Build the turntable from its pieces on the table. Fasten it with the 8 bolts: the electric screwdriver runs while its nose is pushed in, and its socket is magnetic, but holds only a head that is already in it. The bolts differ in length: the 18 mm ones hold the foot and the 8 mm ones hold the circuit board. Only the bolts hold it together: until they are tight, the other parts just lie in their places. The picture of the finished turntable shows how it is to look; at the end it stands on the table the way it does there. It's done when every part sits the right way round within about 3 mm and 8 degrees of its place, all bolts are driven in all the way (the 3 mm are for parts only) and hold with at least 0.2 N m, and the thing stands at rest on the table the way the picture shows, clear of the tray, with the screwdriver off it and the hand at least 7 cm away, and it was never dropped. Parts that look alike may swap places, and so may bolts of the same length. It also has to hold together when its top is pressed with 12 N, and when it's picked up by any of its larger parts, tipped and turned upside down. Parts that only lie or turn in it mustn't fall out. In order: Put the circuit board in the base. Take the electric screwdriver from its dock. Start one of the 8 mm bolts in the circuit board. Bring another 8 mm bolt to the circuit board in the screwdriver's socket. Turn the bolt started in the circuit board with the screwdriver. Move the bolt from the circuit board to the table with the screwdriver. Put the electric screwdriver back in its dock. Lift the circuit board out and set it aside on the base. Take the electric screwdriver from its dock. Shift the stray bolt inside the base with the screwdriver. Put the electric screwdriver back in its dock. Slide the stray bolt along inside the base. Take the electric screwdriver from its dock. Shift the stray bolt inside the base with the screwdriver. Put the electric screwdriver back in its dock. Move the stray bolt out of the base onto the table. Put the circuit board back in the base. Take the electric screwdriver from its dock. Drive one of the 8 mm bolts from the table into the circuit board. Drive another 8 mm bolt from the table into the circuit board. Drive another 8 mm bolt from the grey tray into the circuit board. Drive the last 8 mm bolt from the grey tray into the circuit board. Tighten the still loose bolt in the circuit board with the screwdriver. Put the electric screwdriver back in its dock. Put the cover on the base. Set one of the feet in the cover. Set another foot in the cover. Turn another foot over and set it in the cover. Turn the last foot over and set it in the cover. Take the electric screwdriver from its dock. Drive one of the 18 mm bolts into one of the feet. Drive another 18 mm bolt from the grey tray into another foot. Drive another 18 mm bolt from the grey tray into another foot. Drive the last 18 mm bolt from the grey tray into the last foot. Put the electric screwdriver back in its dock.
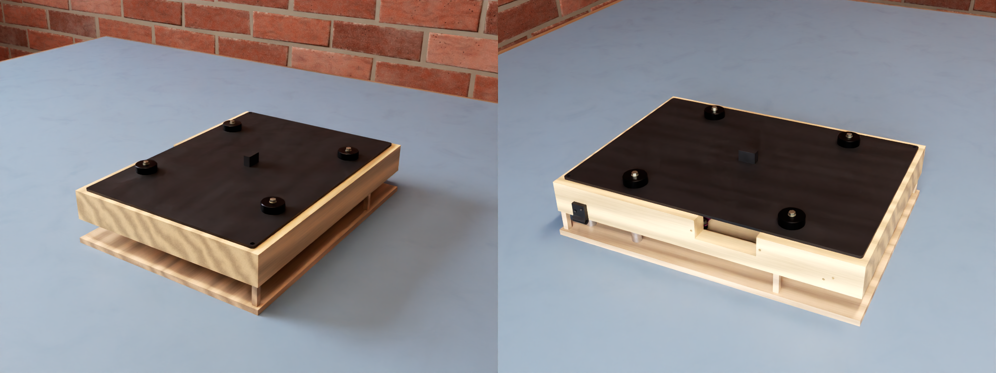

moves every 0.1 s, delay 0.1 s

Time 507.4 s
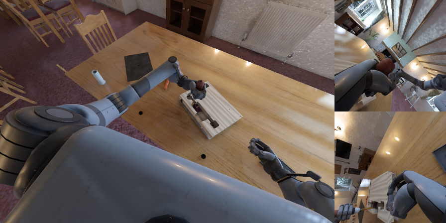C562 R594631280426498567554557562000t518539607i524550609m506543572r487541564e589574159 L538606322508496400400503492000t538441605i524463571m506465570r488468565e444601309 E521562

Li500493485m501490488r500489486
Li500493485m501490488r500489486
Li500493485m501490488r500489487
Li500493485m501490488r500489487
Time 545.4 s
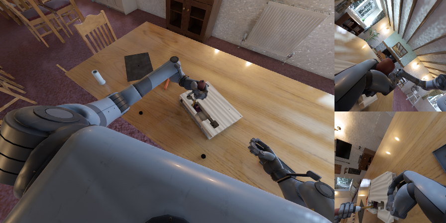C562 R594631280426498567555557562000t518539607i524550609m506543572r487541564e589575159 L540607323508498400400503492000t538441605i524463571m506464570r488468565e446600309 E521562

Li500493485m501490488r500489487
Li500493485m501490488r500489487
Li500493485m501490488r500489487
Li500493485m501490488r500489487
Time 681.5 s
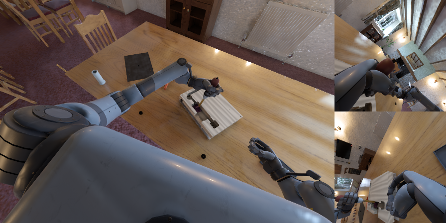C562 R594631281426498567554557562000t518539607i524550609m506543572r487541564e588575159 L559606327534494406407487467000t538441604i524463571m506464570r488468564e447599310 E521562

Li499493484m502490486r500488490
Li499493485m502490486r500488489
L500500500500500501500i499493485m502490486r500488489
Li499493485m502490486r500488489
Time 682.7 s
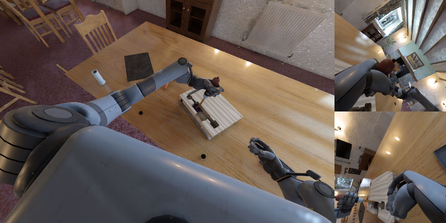C562 R594630281426498567554557562000t518539607i524550609m506543572r487541564e588575159 L559606327535493406407485467000t539441604i524464571m506464570r488468564e448599311 E521562

Li499493485m502490486r500488490
Li499493485m502490486r500488490
Li499493485m502491486r500488489
L500500500i499493484m502491486r500488489
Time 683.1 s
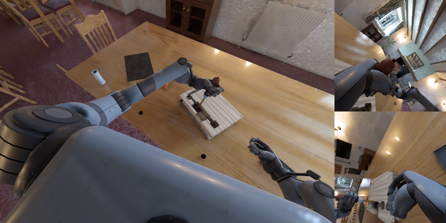C562 R594630281426498567554557562000t518539607i524550609m506543572r487541564e588575159 L559606327535493406407485467000t539441604i524463571m506464570r488468565e448599311 E521562

Li499493484m502491485r500488489
L500500500500500501500i499493485m502490486r500488490
L501500501500500502500i499493485m502490486r500488490
L502500501499500503500i499493485m502490486r500488490
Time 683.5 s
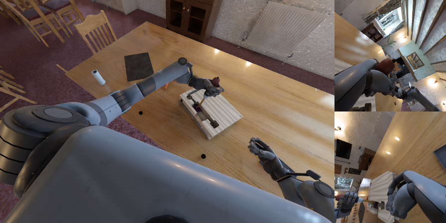C562 R594630281426498567554557562000t518539607i524550609m506543572r487541564e588575159 L560606328535494406407484467000t539441604i524464571m506465570r488468565e448599311 E521562

L502500501i499493485m502490486r500488489
L501500501500500501500i499493485m502490486r500488489
L500500500i499493485m502490486r500488489
Li499493485m502490486r500488490
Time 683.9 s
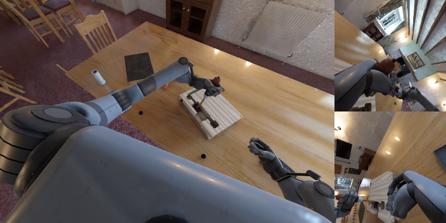C562 R594630281426498567554557562000t518539607i524550609m506543572r487541564e588575159 L560606328535493407407483467000t539441604i524464571m506465570r488468564e449599311 E521562

Li499493485m502490486r500488490
Li499493485m502490486r500488490
Li499493485m502490486r500488489
Li499493485m502490486r500488489
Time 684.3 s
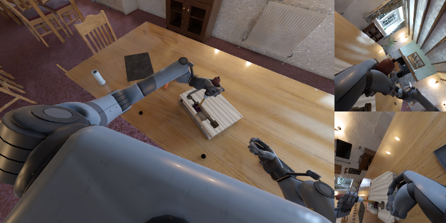C562 R594630281426498567554557562000t518539607i524550609m506543572r487541564e588575159 L560606328535494407407483467000t539441604i524464571m506465570r488468565e448599311 E521562

Li499493485m502490486r500488489
Li499493485m502490486r500488489
L501501501i499493485m502490486r500488489
L501501501499500502500i499493485m502490486r500488490e500497503
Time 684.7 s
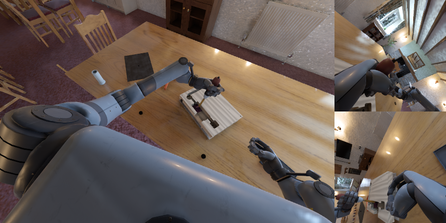C562 R594630281426498567554557562000t518539607i524550609m506543572r487541564e588575159 L560606328535493407407483467000t539441604i524464571m506465570r488468564e448599311 E521562

Li499493485m502490486r500488490
Li499493485m502490486r500488490
Li499493485m502490486r500488489
Li499493485m502490486r500488489
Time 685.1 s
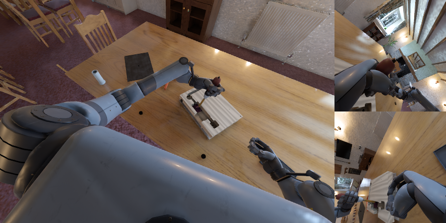C562 R594631281426498567554557562000t518539607i524550609m506543572r487541564e588575159 L560606328535494407408482467000t539441604i524464571m506465570r488468565e448598312 E521562

Li499493485m502490486r500488489
Li499493485m502490486r500488489
Li499493485m502490486r500488489
Li499493485m502490486r500488489
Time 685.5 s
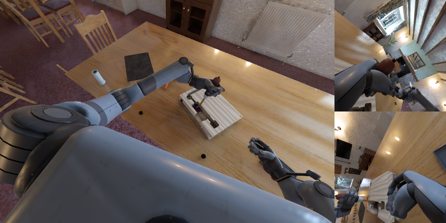C562 R594630281426498567554557562000t518539607i524550609m506543572r487541564e588575159 L560606328535494407407482467000t539441604i524464571m506465570r488468564e448598312 E521562

Li499493485m502490486r500488489
Li499493485m502490486r500488490
Li499493485m502490486r500488490
Li499493485m502490486r500488489
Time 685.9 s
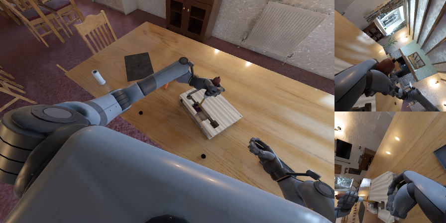C562 R594631281426498567554557562000t518539607i524550609m506543572r487541564e588575159 L560606328535494407407482467000t539441604i524464571m506465570r488468565e448598312 E521562

Li499493485m502490486r500488489
Li499493485m502490486r500488489
Li499493485m502490486r500488489
Li499493485m502490486r500488489
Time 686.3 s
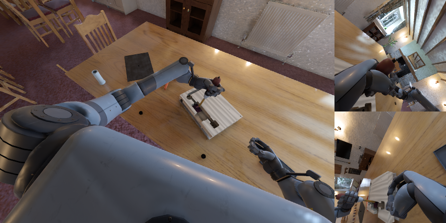C562 R594631281426498567554557562000t518539607i524550609m506543572r487541564e588575159 L560606328535494407407482467000t539441604i524464571m506465570r488468564e448598312 E521562

Li499493485m502490487r500488489
Li499493485m502490487r500488489
Li499493485m502490487r500488489
Li499493485m502490486r500488489
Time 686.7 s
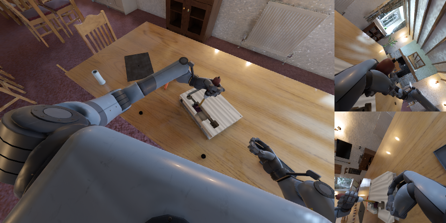C562 R594630281426498567554557562000t518539607i524550609m506543572r487541564e588575159 L560606328535494407407482467000t539441604i524464571m506465570r488468564e448598312 E521562

Li499493485m502490486r500488489
Li499493485m502490486r500488489
Li499493485m502490486r500488489
Li499493485m502490486r500488489
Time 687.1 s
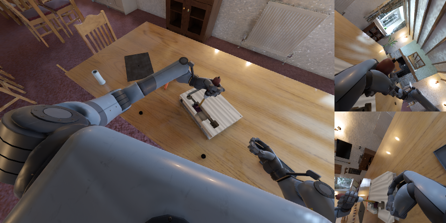C562 R594630281426498567554557562000t518539607i524550609m506543572r487541564e588575159 L560606328535494407407482467000t539441604i524464571m506465570r488468564e448598312 E521562

Li499493485m502490486r500488490
Li499493485m502490486r500488490
Li499493485m502490486r500488489
Li499493485m502490486r500488489
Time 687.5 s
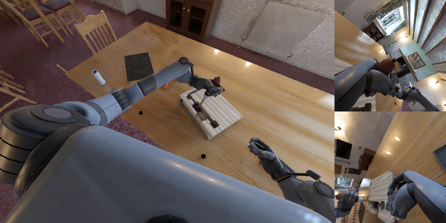C562 R594630281426498567554557562000t518539607i524550609m506543572r487541564e588575159 L560606328535494407407482467000t539441604i524464571m506465570r488468565e448598312 E521562

Li499493485m502490486r500488489
Li499493485m502490486r500488489
Li499493485m502490486r500488489
Li499493485m502490486r500488489
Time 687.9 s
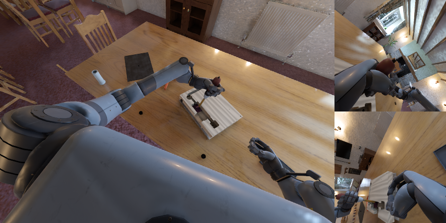C562 R594630281426498567554557562000t518539607i524550609m506543572r487541564e588575159 L560606328535494407407482467000t539441604i524464571m506465570r488468565e448598312 E521562

Li499493485m502490486r500488489
Li499493485m502490486r500488489
Li499493485m502490486r500488489
Li499493485m502490486r500488489
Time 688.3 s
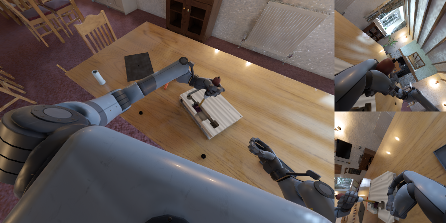C562 R594630281426498567554557562000t518539607i524550609m506543572r487541564e588575159 L560606328535494407407482467000t539441604i524464571m506465570r488468565e448598312 E521562

Li499493485m502490486r500488489
Li499493485m502490486r500488489
Li499493485m502490486r500488489
Li499493485m502490486r500488489
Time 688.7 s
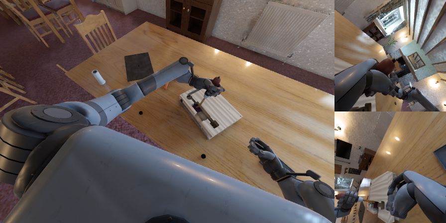C562 R594630281426498567554557562000t518539607i524550609m506543572r487541564e588575159 L560606328535494407407482467000t539441604i524464571m506465570r488468564e448598312 E521562

Li499493485m502490486r500488489
Li499493485m502490486r500488489
Li499493485m502490486r500488489
Li499493485m502490486r500488489
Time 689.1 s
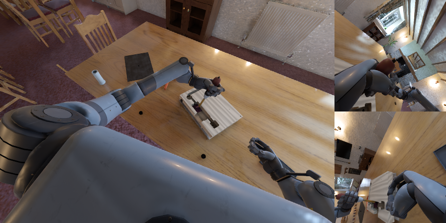C562 R594630281426498567554557562000t518539607i524550609m506543572r487541564e588575159 L560606328535494407407482467000t539441604i524464571m506465570r488468565e448598312 E521562

Li499493485m502490486r500488489
Li499493485m502490486r500488489
Li499493485m502490486r500488489
Li499493485m502490486r500488489
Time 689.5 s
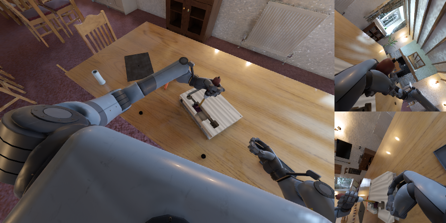C562 R594630281426498567554557562000t518539607i524550609m506543572r487541564e588575159 L560606328535493407407482467000t539441604i524464571m506465570r488468565e448598312 E521562

Li499493485m502490486r500488489
Li499493485m502490486r500488489
Li499493485m502490486r500488489
Li499493485m502490486r500488489
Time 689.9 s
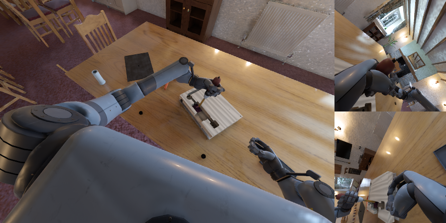C562 R594630281426498567554557562000t518539607i524550609m506543572r487541564e588575159 L560606328535494407407482467000t539441604i524464571m506465570r488468565e448598312 E521562

Li499493485m502490486r500488489
Li499493485m502490486r500488489
Li499493485m502490486r500488489
Li499493485m502490486r500488489
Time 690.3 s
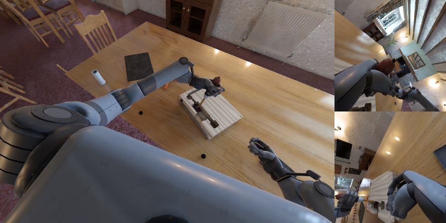C562 R594630281426498567554557562000t518539607i524550609m506543572r487541564e588575159 L560606328535493407407482467000t539441604i524464571m506465570r488468565e448598312 E521562

Li499493485m502490486r500488489
Li499493485m502490486r500488489
Li499493485m502490486r500488489
Li499493485m502490486r500488489
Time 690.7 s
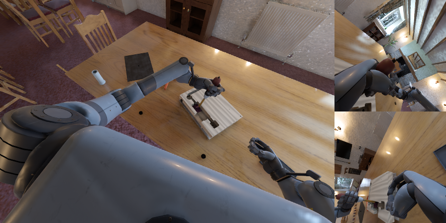C562 R594630281426498567554557562000t518539607i524550609m506543572r487541564e588575159 L560606328535494407407482467000t539441604i524464571m506465570r488468565e448598312 E521562

Li499493485m502490486r500488489
Li499493485m502490486r500488489
Li499493485m502490486r500488489
Li499493485m502490486r500488489
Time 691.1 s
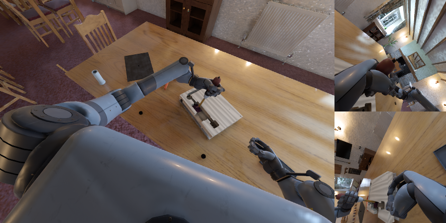C562 R594631281426498567554557562000t518539607i524550609m506543572r487541564e588575159 L560606328535494407407482467000t539441604i524464571m506465570r488468565e448598312 E521562

Li499493485m502490486r500488489
Li499493485m502490486r500488489
Li499493485m502490486r500488489
Li499493485m502490486r500488489
Li499493485m502490486r500488489
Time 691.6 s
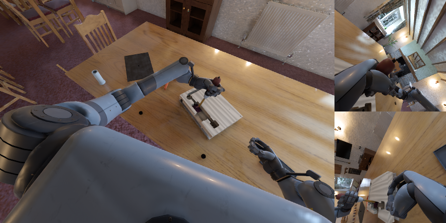C562 R594631281426498567554557562000t518539607i524550609m506543572r487541564e588575159 L560606328535494407407482467000t539441604i524464571m506465570r488468565e448598312 E521562

Li499493485m502490486r500488489
Li499493485m502490486r500488489
Li499493485m502490486r500488489
Li499493485m502490486r500488489
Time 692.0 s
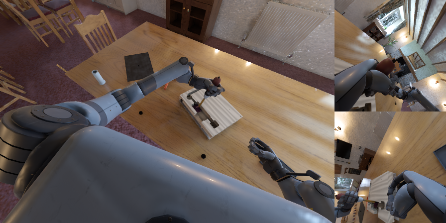C562 R594631281426498567554557562000t518539607i524550609m506543572r487541564e588575159 L560606328535493407407482467000t539441604i524464571m506465570r488468565e448598312 E521562

Li499493485m502490486r500488489
Li499493485m502490486r500488489
Li499493485m502490486r500488489
Li499493485m502490486r500488489
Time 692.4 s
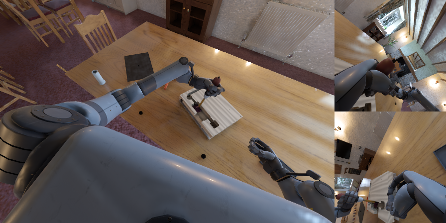C562 R594631281426498567554557562000t518539607i524550609m506543572r487541564e588575159 L560606328535493407407482467000t539441604i524464571m506465570r488468565e448598312 E521562

Li499493485m502490486r500488489
Li499493485m502490486r500488489
Li499493485m502490486r500488489
Li499493485m502490486r500488489
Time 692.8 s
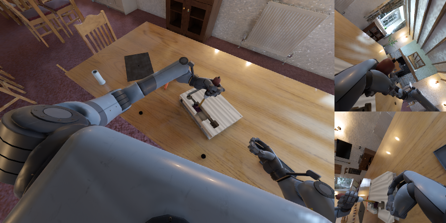C562 R594631281426498567554557562000t518539607i524550609m506543572r487541564e588575159 L560606328535493407407482467000t539441604i524464571m506464570r488468565e448598312 E521562

Li499493485m502490486r500488489
Li499493485m502490486r500488489
Li499493485m502490486r500488489
Li499493485m502490486r500488489
